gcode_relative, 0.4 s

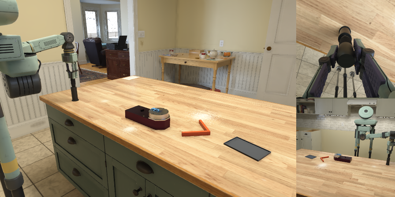R 628 417 938, 1 -1 -100, 46 -89 1, 29. Base. Camera 12 -884 1222, 68 66 -32, 69 -72 -1

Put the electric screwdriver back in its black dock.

G91 G1 X0.4 Y0.3 Z-8.6 A0.0 B0.0 C0.0 S0.2
